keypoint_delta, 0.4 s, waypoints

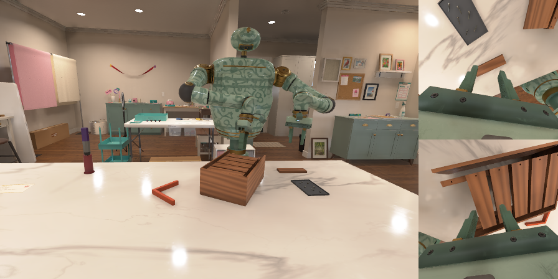R 164 255 968, -11 97 -23, -42 -25 -87, 48. L 436 234 1013, -1 100 1, -80 -1 60, 44. Base. Camera 417, 1 23 97, 100 -2 0

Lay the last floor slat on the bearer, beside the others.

R443481488493497530530512516 L506539532511501546492501451 B500500500
